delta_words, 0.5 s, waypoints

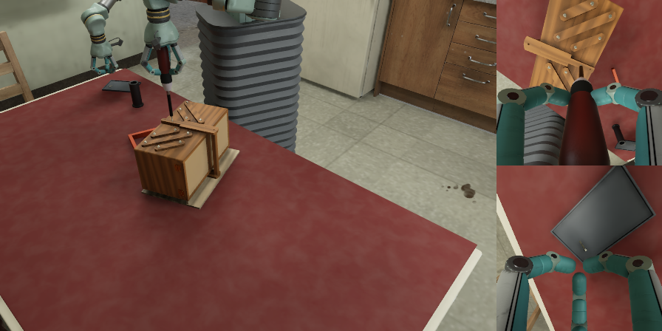R -630 762 1670, -1 99 10, 13 10 -99, 12, tips 0 -14 133, 12 7 133, -12 7 133. L -237 495 1077, 1 100 -3, -85 -1 -52, 25, tips 0 23 132, 18 -9 131, -17 -8 131. Base. Camera 835, 0 61 79, 100 1 0

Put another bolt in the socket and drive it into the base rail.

R right 0t500500500i500500500m500500500 L down 4 tipaway 0 close 15t500484489i482514484m514509490 B500500500
